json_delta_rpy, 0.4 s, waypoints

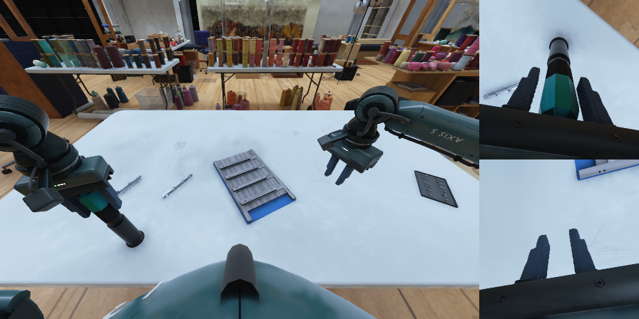R 420 -270 152, 0 -1 -100, 89 46 0, 27. L 306 308 175, 0 0 -100, -34 94 0, 50. Base. Head 0 42. Camera 113 0 492, 74 0 -67, 0 -100 0

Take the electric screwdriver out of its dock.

{"right": {"position": {"x": -0.3, "y": 0.7, "z": 0.0}, "rotation": {"roll": -0.1, "pitch": 0.3, "yaw": -0.1}}, "left": {"position": {"x": 0.1, "y": 0.1, "z": 0.3}, "rotation": {"roll": 0.0, "pitch": -0.1, "yaw": 0.1}, "grip": 0.00}, "base": {"forward": 0.1, "left": 0.2, "turn_left": 0.0}}
